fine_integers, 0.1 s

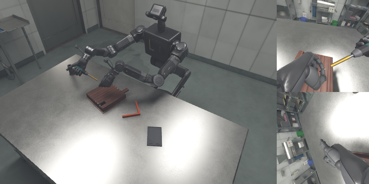R 796 -211 241, 88 47 3, 26 -43 -86, 0, tips 65 95 80, 22 43 71, 5 42 71, -11 40 70, -29 46 72. L 653 -81 130, 6 -69 -72, -90 -35 26, 0, tips 17 -40 106, 19 -53 108, 6 -44 65, -10 -42 57, -22 -41 52. Base. Camera 1242 891 1059, -53 -51 -68, -70 72 1
79599,-21097,24125,-16253,4605,-12460,0,6549,9482,7994,2228,4326,7050,492,4229,7062,-1124,3986,6970,-2895,4612,7211,65333,-8062,13009,20969,-12923,5876,0,1724,-4043,10625,1897,-5286,10777,614,-4443,6461,-1034,-4208,5727,-2168,-4115,5198,0,0,0

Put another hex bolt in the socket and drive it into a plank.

79601,-21129,24163,-16282,4651,-12418,0,6427,9546,8003,2229,4469,6738,497,4338,6666,-1135,4110,6646,-2907,4621,7102,65334,-8089,13044,20965,-12936,5868,0,1794,-4215,10578,2045,-4842,10445,610,-4452,6486,-1052,-4229,5700,-2133,-4113,5193,7,-2,2
